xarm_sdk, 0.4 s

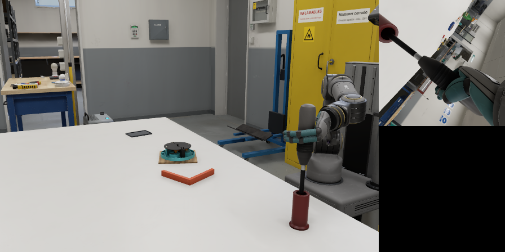R 567 332 231, 84 -51 -20, 52 86 1, 0, tips 14 38 101, 17 42 103, 4 32 101. Base. Camera 1121 935 448, -43 -87 -23, -90 44 -1
arm.set_servo_cartesian([566.9, 332.1, 230.9, 178.1, 78.6, 147.0])
arm.set_gripper_position(0)
arm.move_thumb(13.5, 38.1, 101.4)
arm.move_index(17.3, 42.3, 102.9)
arm.move_middle(4.2, 31.5, 100.8)
base.move(0.0, 0.0, 0.0)

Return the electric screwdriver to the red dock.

arm.set_servo_cartesian([566.4, 331.8, 219.7, 178.2, 78.4, 147.1])
arm.move_thumb(20.7, 65.5, 85.1)
arm.move_index(16.4, 15.3, 83.8)
arm.move_middle(4.2, 32.8, 102.6)
base.move(0.0, 0.2, 0.0)
